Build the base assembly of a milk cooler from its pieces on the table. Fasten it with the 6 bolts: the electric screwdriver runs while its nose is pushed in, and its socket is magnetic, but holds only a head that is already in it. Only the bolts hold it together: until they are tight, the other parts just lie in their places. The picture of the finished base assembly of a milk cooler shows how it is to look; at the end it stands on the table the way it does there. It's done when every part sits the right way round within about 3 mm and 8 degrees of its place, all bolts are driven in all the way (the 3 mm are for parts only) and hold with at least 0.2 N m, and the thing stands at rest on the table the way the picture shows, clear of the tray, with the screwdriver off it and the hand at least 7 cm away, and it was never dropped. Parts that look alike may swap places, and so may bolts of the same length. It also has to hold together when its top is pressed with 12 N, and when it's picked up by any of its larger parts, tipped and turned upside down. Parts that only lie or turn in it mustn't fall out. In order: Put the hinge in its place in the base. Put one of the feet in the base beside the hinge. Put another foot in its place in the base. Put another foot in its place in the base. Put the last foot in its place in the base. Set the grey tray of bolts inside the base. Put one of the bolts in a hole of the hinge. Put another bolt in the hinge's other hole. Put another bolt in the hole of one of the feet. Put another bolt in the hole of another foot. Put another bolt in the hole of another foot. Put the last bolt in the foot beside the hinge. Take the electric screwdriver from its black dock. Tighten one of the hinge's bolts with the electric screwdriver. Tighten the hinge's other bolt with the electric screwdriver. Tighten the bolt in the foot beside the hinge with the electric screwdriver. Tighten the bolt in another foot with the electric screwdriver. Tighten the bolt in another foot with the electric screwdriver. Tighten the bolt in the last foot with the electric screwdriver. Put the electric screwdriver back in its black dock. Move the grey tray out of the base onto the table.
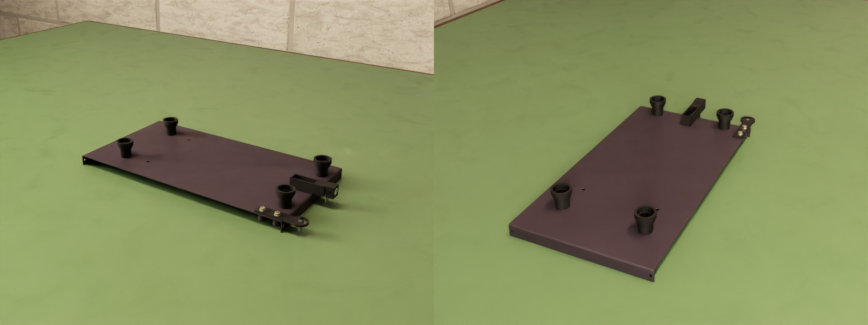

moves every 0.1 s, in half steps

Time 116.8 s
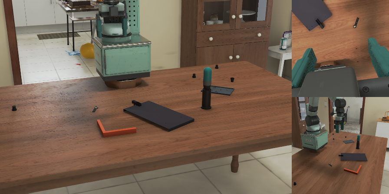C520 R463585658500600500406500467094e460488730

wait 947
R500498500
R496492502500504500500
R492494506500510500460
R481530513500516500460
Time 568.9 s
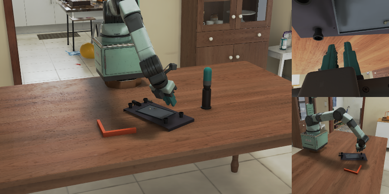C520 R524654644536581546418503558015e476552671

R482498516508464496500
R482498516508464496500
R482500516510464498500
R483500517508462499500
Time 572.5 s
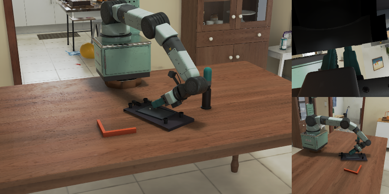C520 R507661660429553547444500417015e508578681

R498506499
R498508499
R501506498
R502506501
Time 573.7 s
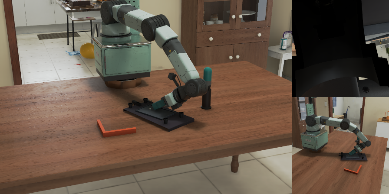C520 R507663660429553547444500417006e508581681

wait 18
R500494500500500497500
R497482500497500495500
R494476501492500488500e482434487
R492476501487500479500
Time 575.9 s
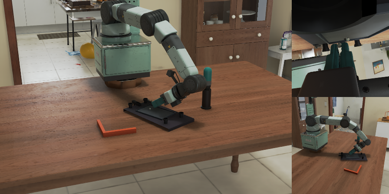C520 R506660660432557545445500417006e506573680

R486478504483502473500
R481478505480502471500
R475482505480500468500
R472484505480500468500
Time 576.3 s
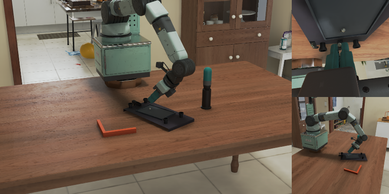C520 R502656661446576536444500417006e497550679

R468486507481502469500
R465490507481500469500
R465492507479500469500
R464492509479500469500
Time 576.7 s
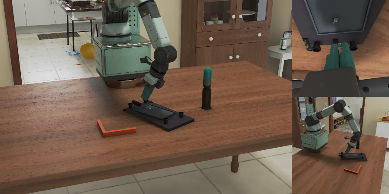C520 R495654663465591524444500417006e485533682

R462494508480500468500
R464496506481500469500
R465498505481500469500
R466500506480500468500
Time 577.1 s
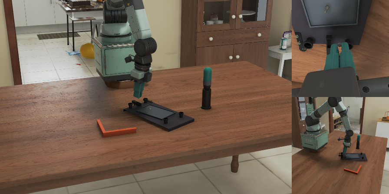C520 R487653664487599510445501417006e472522685

R466504506480500468500
R471508507480500468500
R475512505480500468500
R478516505480500471500
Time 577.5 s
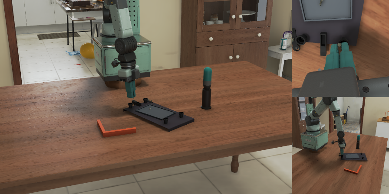C520 R481655666511599495445502416006e460518687

R482518503482500472500
R487518503485500474500
R493518502488500483500
R499516502494500492500
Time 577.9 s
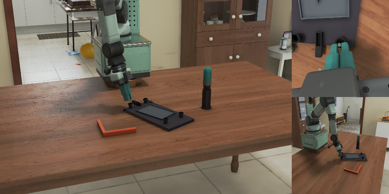C520 R478659667528595484445502416006e451522684

R500512500
R500506500
hold
hold
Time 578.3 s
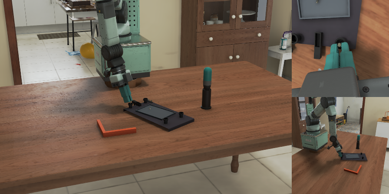C520 R478660667529594483445501416006e452524683

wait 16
R498502499
R500504497
R500504497
R500504500
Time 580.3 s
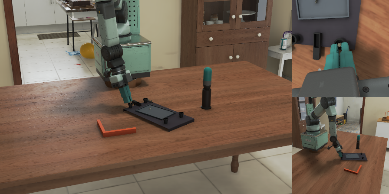C520 R478661666529594483445501416006e452525682

R500504500
R500504500
hold
hold
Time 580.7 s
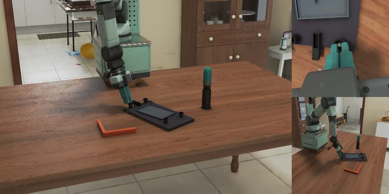C520 R478662666529594483445501416006e452525682

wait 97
R500500500500500500514
R500500500500500500505
hold
hold
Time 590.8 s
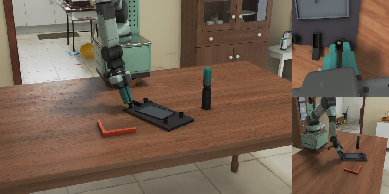C520 R478662666529594483445501416011e452525682

R500498500
R502490501503502503500
R502480501506504508500
R504476498510508516500
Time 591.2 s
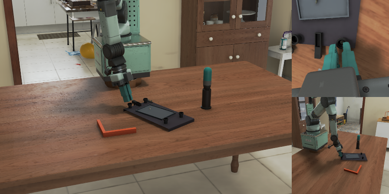C520 R478659667525596485443502418011e453523683

R511480496515514523500
R517482496520516527500
R517486496522516526504
R519490495522516526500
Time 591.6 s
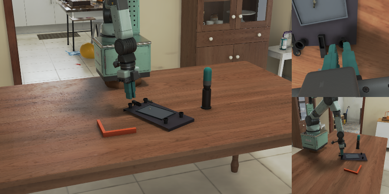C520 R481655665505600498434502425015e463519686

R522494495522516526500
R525494495524516525500
R526494493525516526500
R529498493526516525500e531538479
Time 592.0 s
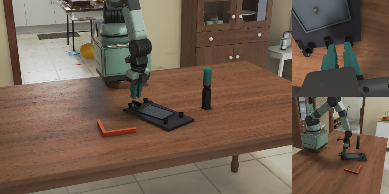C520 R487654664487598516425501434015e472522685

R529500493526516522500
R529502493526516522500
R529502493526516522500
R528502495527516520500
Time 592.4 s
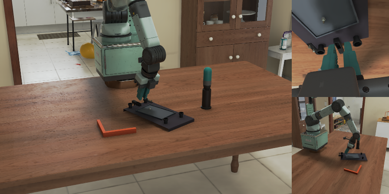C520 R493654663475590537417501444015e479533679

R526504493529516519500
R526506493529516519500
R524508494529514519500
R519510495530514517500
